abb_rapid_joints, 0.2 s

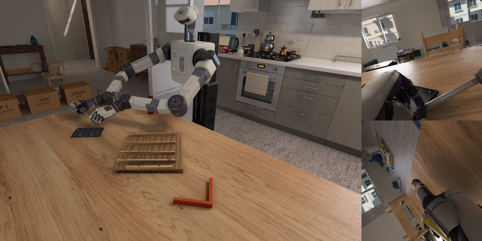R joints 65 24 -92 66 -22 -53 -95, 805 -176 112, 89 12 44, 45 -38 -81, 0, tips 68 94 79, 22 48 87, 5 44 83, -11 41 80, -29 46 76. L joints 50 13 -69 77 -15 -58 104, 718 -6 28, 55 -28 -78, -82 -35 -45, 0, tips 17 -41 106, 19 -53 108, 6 -45 63, -10 -43 56, -22 -42 51. Torso joints 611. Base. Camera 934 1168 564, -52 -74 -43, -82 57 1
T_ROB_R: MoveAbsJ [65.4,23.8,-91.7,65.6,-21.7,-52.7,-95.0], vmax, fine, tool0;
T_ROB_R: g_MoveTo 0.0;
T_ROB_R: Set_thumb [68.1,93.6,79.4];
T_ROB_R: Set_index [21.6,47.6,86.9];
T_ROB_R: Set_middle [4.9,43.6,83.2];
T_ROB_R: Set_ring [-11.1,40.9,79.8];
T_ROB_R: Set_little [-28.7,45.9,75.9];
T_ROB_L: MoveAbsJ [50.4,13.2,-69.2,76.7,-15.2,-57.7,103.9], vmax, fine, tool0;
T_ROB_L: g_MoveTo 0.0;
T_ROB_L: Set_thumb [17.2,-41.2,106.0];
T_ROB_L: Set_index [18.9,-53.0,108.1];
T_ROB_L: Set_middle [6.4,-44.9,63.0];
T_ROB_L: Set_ring [-10.1,-43.0,55.9];
T_ROB_L: Set_little [-22.2,-41.7,50.9];
Set_torso [611.1];
Set_base [0.0,0.0,0.0];

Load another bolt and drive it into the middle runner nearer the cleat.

T_ROB_R: MoveAbsJ [65.3,23.2,-91.4,65.8,-20.9,-53.5,-95.3], vmax, fine, tool0;
T_ROB_R: Set_thumb [65.2,94.7,80.8];
T_ROB_R: Set_index [21.6,46.0,82.4];
T_ROB_R: Set_middle [4.9,42.7,77.4];
T_ROB_R: Set_ring [-11.2,41.5,74.3];
T_ROB_R: Set_little [-28.8,45.2,74.0];
T_ROB_L: MoveAbsJ [50.2,13.4,-69.1,77.3,-15.3,-57.6,103.8], vmax, fine, tool0;
T_ROB_L: Set_thumb [19.2,-50.2,100.5];
T_ROB_L: Set_index [20.9,-44.5,102.1];
T_ROB_L: Set_middle [6.3,-45.0,63.6];
T_ROB_L: Set_ring [-10.3,-43.2,56.4];
T_ROB_L: Set_little [-22.0,-41.7,50.9];
Set_base [0.0,0.2,0.0];
